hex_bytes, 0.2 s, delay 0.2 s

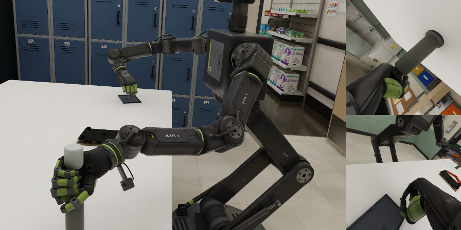R -177 467 1670, 14 98 10, 61 0 -79, 0, tips 18 40 106, 19 53 108, 7 45 64, -10 42 58, -22 41 52. L -173 370 548, 4 7 -100, 98 -19 3, 0, tips 33 -59 107, 20 -38 72, 5 -39 73, -10 -34 71, -23 -34 70. Base. Camera 507, 2 31 95, 100 -7 0

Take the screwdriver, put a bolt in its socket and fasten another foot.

800800800800800800FFF8008008008008008008008008008008008008008008007B680D80B800800800FFF8068178128097EE7E880B7EF7D98017E38007FC7E97E0800800800
